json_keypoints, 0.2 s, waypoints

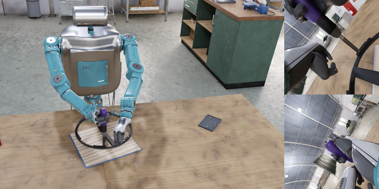R 777 34 300, 46 80 40, 86 -51 3, 0, tips 67 95 78, 21 30 77, 5 28 63. L 800 57 132, 41 -6 -91, -80 45 -39, 3, tips 17 -34 107, 18 -61 107, 6 -43 74. Base. Camera 1867 -143 1093, -82 23 -52, 24 97 5
{"right": {"points": [722.5, -62.1, 252.4, 768.5, 38.6, 299.8, 785.7, 28.5, 300.3], "thumb": [66.5, 95.3, 78.3], "index": [21.0, 30.2, 76.6], "middle": [5.0, 27.6, 63.3]}, "left": {"points": [750.4, 63.9, 241.2, 790.4, 62.0, 127.5, 809.2, 51.4, 136.7], "thumb": [17.4, -33.6, 106.8], "index": [18.0, -60.8, 107.4], "middle": [6.2, -43.2, 74.0]}, "base": [0.0, 0.0, 0.000]}

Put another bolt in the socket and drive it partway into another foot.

{"right": {"points": [722.6, -61.9, 252.9, 768.7, 38.9, 299.8, 785.9, 28.8, 300.3], "thumb": [64.2, 95.3, 80.1], "index": [21.7, 30.8, 65.7], "middle": [5.7, 32.8, 57.2]}, "left": {"points": [750.2, 63.8, 241.3, 790.2, 61.8, 127.6, 809.2, 51.2, 136.9], "thumb": [17.6, -33.5, 107.2], "index": [17.9, -60.8, 107.4], "middle": [6.4, -43.3, 73.4]}, "base": [0.0, 0.1, 0.000]}
